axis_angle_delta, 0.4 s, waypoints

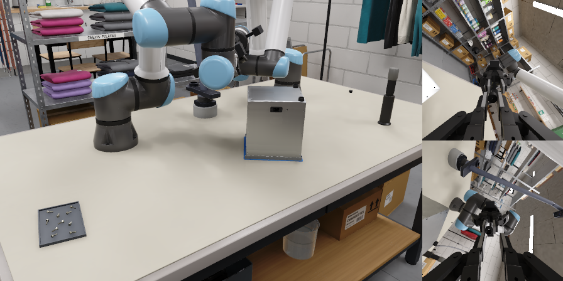R 366 -175 332, -71 70 1, -34 -36 87, 25. L 314 -116 326, 71 -70 0, -35 -36 87, 16. Camera 1220 -866 521, -74 54 -39, 59 81 0

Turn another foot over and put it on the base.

right position: 0.0 0.0 0.0; rotation: -0.49 0.26 -0.83 0.1
left position: 0.8 -1.5 0.1; rotation: -0.15 -0.77 -0.61 0.3; gripper: 1.0
